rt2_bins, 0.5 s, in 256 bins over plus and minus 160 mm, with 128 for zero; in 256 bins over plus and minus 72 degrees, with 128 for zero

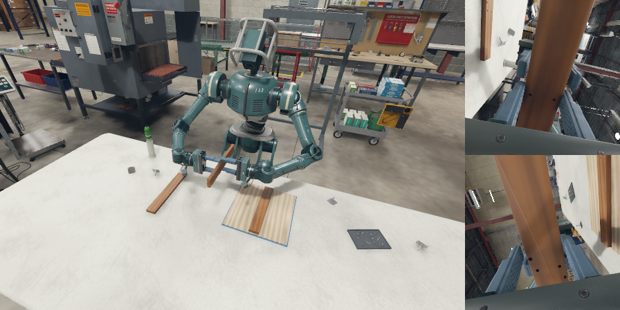R 499 -9 960, 0 100 0, 0 0 -100, 54. L 471 7 959, 0 -100 0, 0 0 100, 46. Base. Camera 1265 316 1595, -78 -26 -56, -34 94 4

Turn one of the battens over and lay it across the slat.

0 128 123 128 128 128 128 106 128 128 128 128 128 128 171 128 128 128
